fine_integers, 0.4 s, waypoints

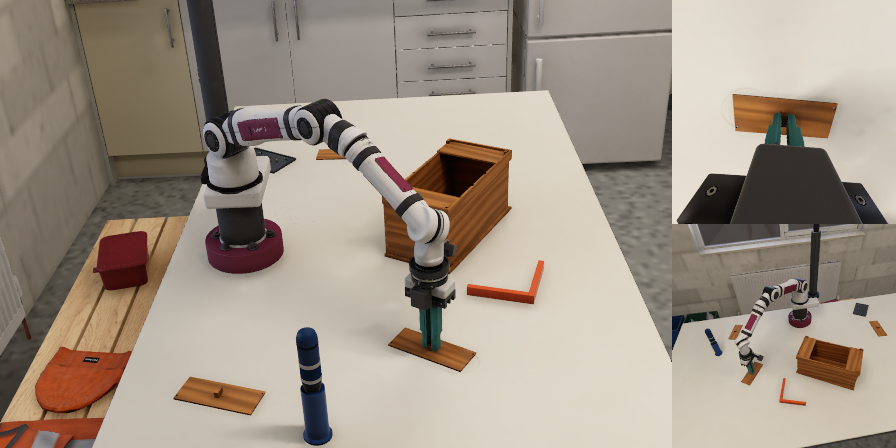R 397 -362 18, 0 0 -100, -84 54 0, 7. Camera 363 -1603 975, -8 87 -49, 100 5 -8
39708,-36242,1774,-15078,27551,-36,741

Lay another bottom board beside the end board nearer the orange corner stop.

39803,-36239,2667,-15078,27550,-43,1
